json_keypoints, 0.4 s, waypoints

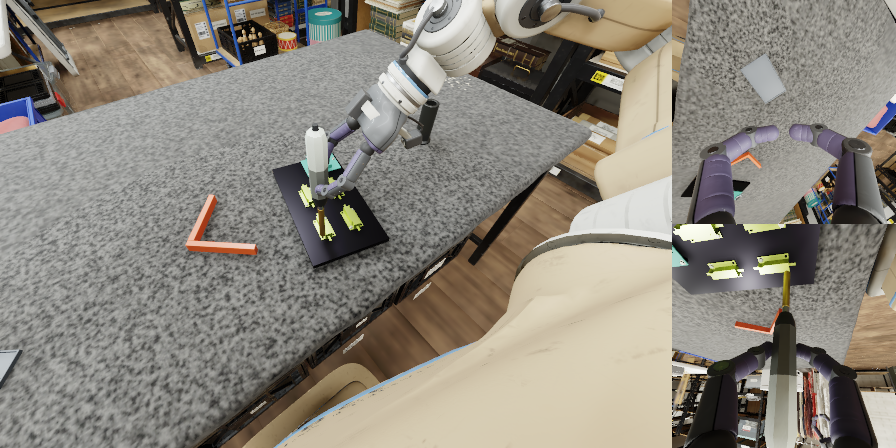R 358 -214 173, 27 59 -76, -92 40 -1, 20, tips 0 -18 146, 0 18 145. L 401 367 303, 34 0 -94, 82 49 30, 10, tips 0 14 130, 0 -13 131. Base. Head -37 52. Camera 96 -45 462, 49 -37 -79, -60 -80 0
{"right": {"points": [325.9, -285.1, 263.7, 376.4, -221.9, 172.9, 339.9, -206.0, 172.4], "thumb": [0.0, -18.2, 145.7], "index": [0.0, 18.2, 145.1]}, "left": {"points": [359.8, 366.6, 415.5, 412.9, 374.3, 307.1, 388.2, 359.5, 298.1], "thumb": [0.0, 13.7, 130.3], "index": [0.0, -13.1, 130.5]}, "base": [0.0, 0.0, 0.000], "head": [-0.646, 0.907]}

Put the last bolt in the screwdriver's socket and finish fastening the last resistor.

{"right": {"points": [326.5, -284.5, 266.9, 370.2, -218.3, 176.0, 347.2, -208.4, 175.7], "thumb": [0.0, 14.9, 127.6], "index": [0.0, -26.8, 115.2]}, "left": {"points": [359.6, 366.6, 415.6, 412.7, 374.3, 307.2, 387.9, 359.6, 298.3], "index": [0.0, -12.6, 130.8]}}
